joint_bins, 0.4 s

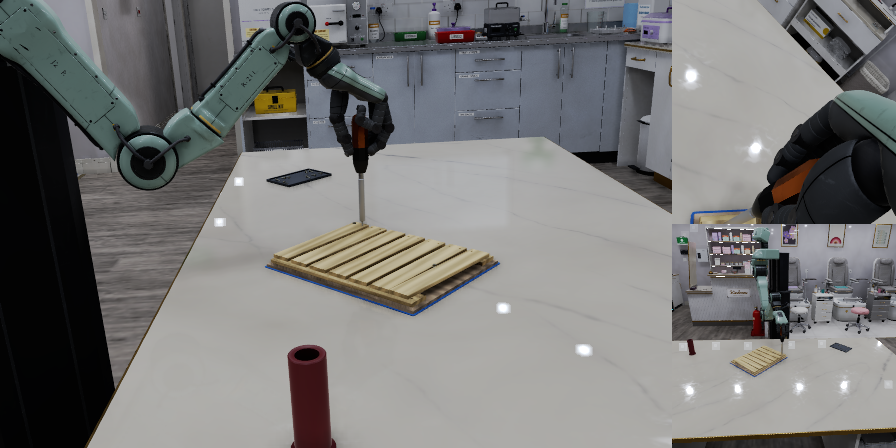R joints -73 27 107 0 -98 -1, 234 590 181, 0 -2 -100, 27 96 -2, 19, tips 18 36 148, 29 73 149, 7 76 149, -14 51 67. Torso joints 593. Base. Camera 1287 -96 445, -82 48 -32, 52 85 -5

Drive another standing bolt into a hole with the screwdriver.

128 127 129 128 128 128 10 129 128 129 128 128 128 128 128 128 128 128 128 128 128 128 128
